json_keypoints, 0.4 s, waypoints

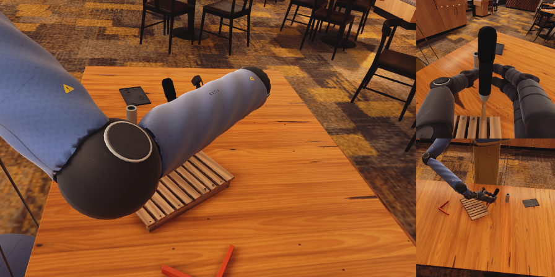R 679 -172 178, -17 87 -47, 98 20 0, 23, tips 0 -23 176, 15 22 178, -15 23 177. Base. Camera 274 -962 708, 46 67 -58, 86 -50 10
{"arm": {"points": [699.5, -275.8, 233.6, 657.9, -175.8, 177.7, 700.0, -167.4, 177.8], "thumb": [0.0, -23.3, 176.4], "index": [15.2, 21.8, 178.2], "middle": [-15.2, 22.5, 177.4]}, "base": [0.0, 0.0, 0.000]}

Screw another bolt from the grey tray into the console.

{"arm": {"points": [705.4, -258.2, 286.4, 673.6, -160.2, 223.2, 700.3, -152.2, 228.5], "thumb": [0.0, -1.1, 167.2], "index": [15.2, 3.0, 170.9], "middle": [-15.2, 7.0, 172.2]}, "base": [0.0, -0.1, -0.001]}
